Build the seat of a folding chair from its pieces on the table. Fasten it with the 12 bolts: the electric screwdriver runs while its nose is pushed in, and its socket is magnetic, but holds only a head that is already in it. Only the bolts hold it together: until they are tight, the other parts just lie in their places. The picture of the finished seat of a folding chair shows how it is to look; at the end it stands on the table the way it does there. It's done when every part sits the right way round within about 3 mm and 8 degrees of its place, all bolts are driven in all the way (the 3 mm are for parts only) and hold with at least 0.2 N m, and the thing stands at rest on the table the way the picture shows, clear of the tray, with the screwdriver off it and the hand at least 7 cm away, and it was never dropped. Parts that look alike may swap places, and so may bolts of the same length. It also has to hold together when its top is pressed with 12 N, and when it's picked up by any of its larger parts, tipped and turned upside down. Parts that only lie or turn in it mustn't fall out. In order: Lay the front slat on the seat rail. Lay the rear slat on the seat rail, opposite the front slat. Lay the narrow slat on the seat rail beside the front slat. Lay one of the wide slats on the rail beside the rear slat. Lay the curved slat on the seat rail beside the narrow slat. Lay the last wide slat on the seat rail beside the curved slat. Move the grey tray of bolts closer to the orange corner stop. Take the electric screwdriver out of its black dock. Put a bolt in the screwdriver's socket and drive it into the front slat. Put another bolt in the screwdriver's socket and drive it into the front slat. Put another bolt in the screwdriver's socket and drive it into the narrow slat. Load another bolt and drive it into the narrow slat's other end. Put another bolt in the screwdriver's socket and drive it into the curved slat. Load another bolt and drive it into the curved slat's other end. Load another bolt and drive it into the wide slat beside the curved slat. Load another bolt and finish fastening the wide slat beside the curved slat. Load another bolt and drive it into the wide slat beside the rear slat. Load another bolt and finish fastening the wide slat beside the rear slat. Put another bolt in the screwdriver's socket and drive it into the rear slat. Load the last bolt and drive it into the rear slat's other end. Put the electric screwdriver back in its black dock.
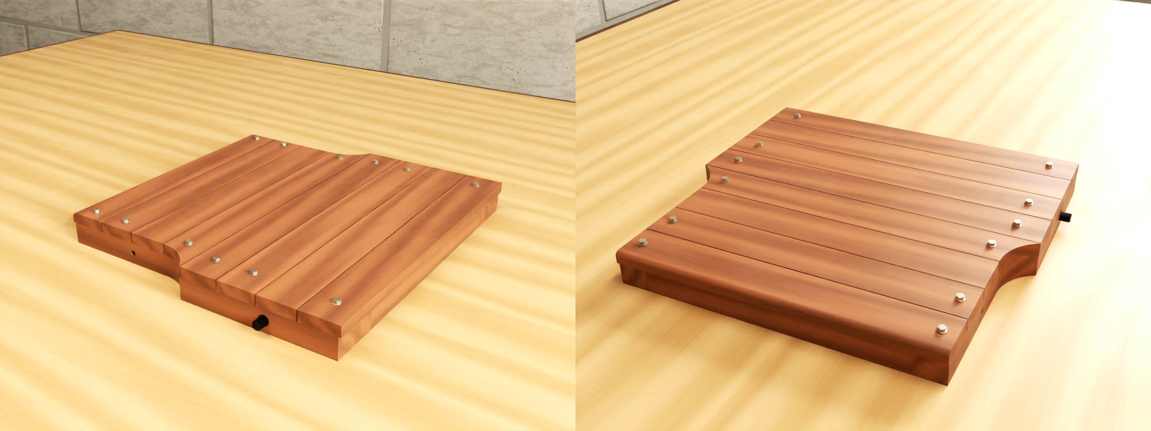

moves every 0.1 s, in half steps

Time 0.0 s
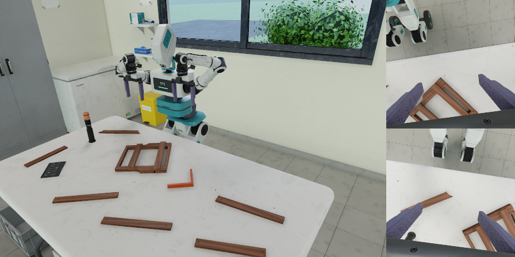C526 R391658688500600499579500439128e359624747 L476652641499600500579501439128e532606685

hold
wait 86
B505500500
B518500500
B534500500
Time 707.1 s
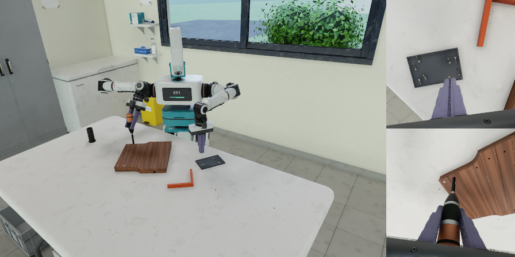C526 R389685627467584456579500439036e344635688 L500707585499600501406500465002e549637642

hold
hold
hold
L498500500
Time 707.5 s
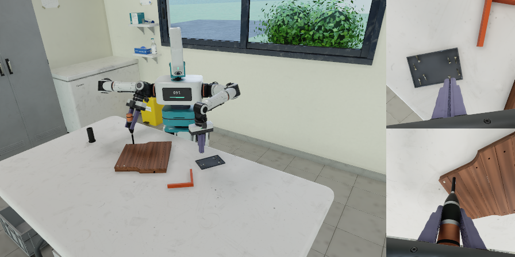C526 R389685627467584456579500439036e344635688 L500707585499600501406500465002e549637642

L494500500500504502500
R498508500 L486500501500512504500
L476500507500520508500
R498510500 L463498510499528512500
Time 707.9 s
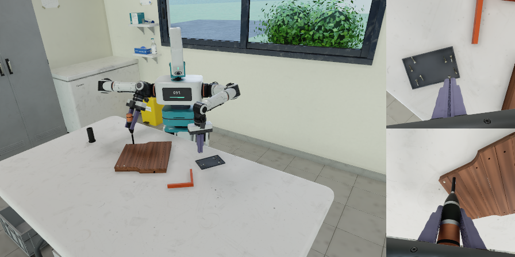C526 R389685627467584456580500439036e344635688 L497707586496600501404497473002e549637642

L453498514499538518500
R500508500 L443500515499544520500
R500508500 L439500515497548522500
L437498517495550522500
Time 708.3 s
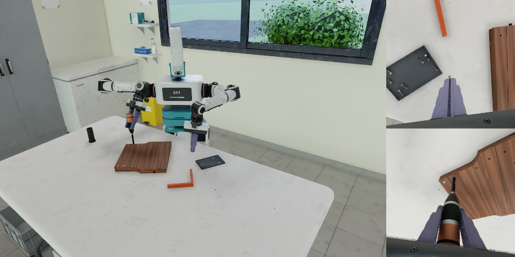C526 R390685627467584456579500439036e344635687 L485707589483598503402483505002e549640641

L439498519491548524500
L439500519489548523500e504514498
L439498519489548523500
R498508500 L437496519487548523500
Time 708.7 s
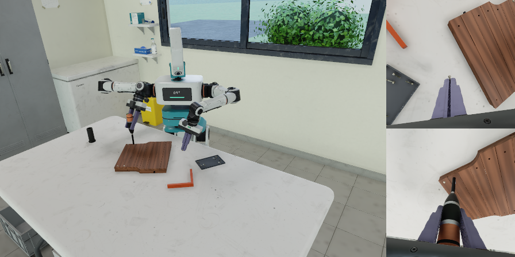C526 R390685627467584456579500439036e344635688 L472706594467594505415468542002e550644641

L439496519485546525500
R500508500 L441496519483546525500
L439496519481546525500
R500508500 L437496519479544525500
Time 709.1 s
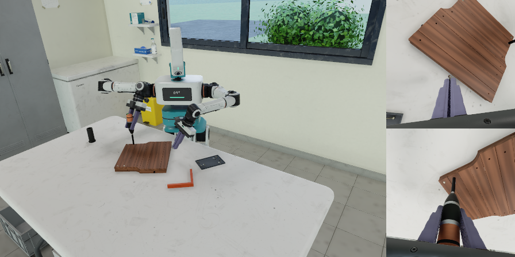C526 R390686627467584456579500439036e344635687 L458705598452588507442463572002e549649640

L437498519477542525500
R500510500 L437496517475542525500
L439496517473540525500
L441496519473540527500
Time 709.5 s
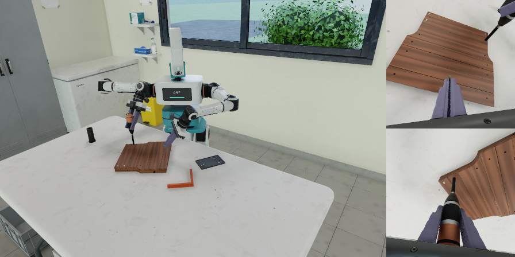C526 R390686627467584456579500439036e344635687 L445704602439579508474471592002e547656639

L443498519471538526500
L445500517471534524500
L449508513475530521500
L457516512479524517500
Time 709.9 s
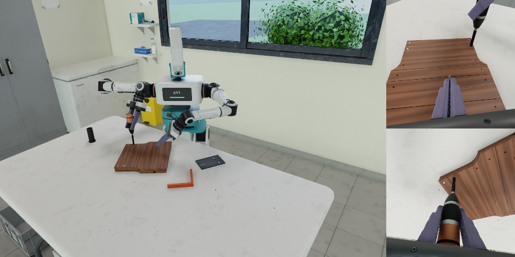C526 R390686627467584456579500439036e344635687 L433704605428569510504490599002e545664638

L470524508483516513500
L482528507489510509500
L490530503496506506500
L496528500498502502500
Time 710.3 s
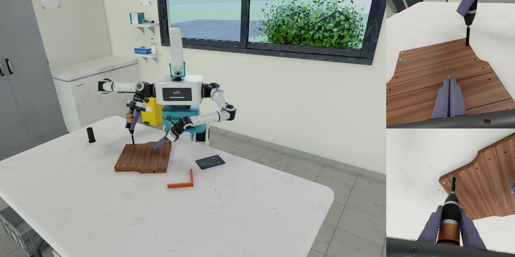C526 R390686627467584456579500439036e344635687 L428710607424564511513499599002e543670639

R500508500 L498522500
L500516500
L500510498
R498508500
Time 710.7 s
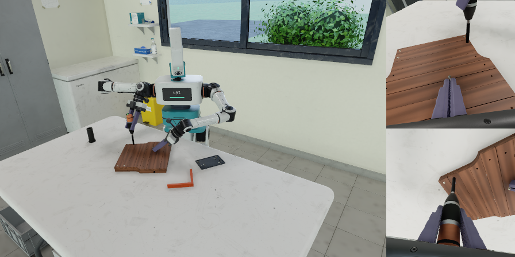C526 R390686627467584456580500440036e344635687 L428713607424564511513500599002e543672639

L500504498
hold
hold
R500508500
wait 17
L500506500
L500508500
hold
hold
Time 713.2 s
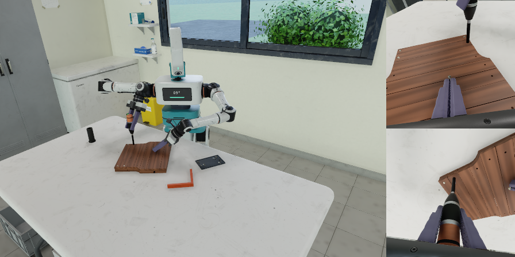C526 R390686627467584456579500439036e344635687 L428713607423564510513500599002e543672639

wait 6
R500506500
R500504500
R500498500
R500488500
R500476500
